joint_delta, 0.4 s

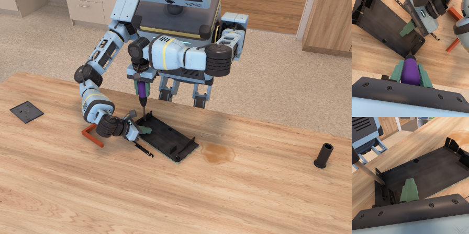R joints 87 19 -71 70 -63 90 -96, 441 -17 33, -65 55 -52, 65 76 0, 0. L joints 130 4 -93 105 -80 85 -79, 371 -62 179, 0 0 -100, 0 -100 0, 34. Torso joints 377. Base. Camera 1341 382 942, -73 -22 -65, -30 95 1

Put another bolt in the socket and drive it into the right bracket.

L499498499498499500500491
